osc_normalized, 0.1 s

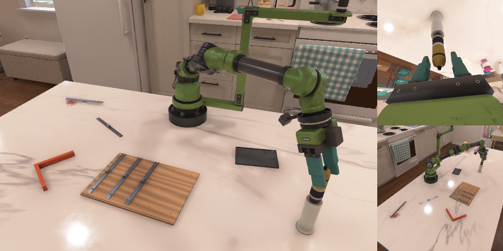R 444 491 193, 23 36 -90, -86 50 -2, 52. Camera 988 351 632, -79 -28 -54, -33 95 -1

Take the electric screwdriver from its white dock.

[0.003, -0.001, -0.065, -0.027, 0.028, 0.001, -0.11]
